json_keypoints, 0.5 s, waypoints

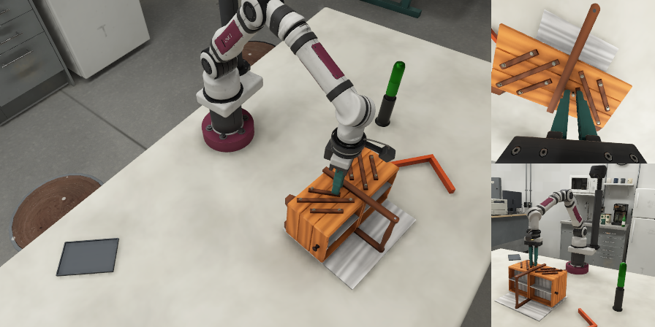R 443 -89 173, 0 0 -100, 20 -98 0, 12. Camera 645 -603 921, -44 45 -78, 77 64 -6
{"arm": {"points": [443.4, -88.4, 293.0, 439.6, -73.0, 173.0, 446.1, -104.3, 173.0]}}

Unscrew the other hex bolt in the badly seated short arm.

{"arm": {"points": [443.8, -88.0, 293.7, 446.5, -72.9, 173.6, 440.2, -104.4, 173.8]}}
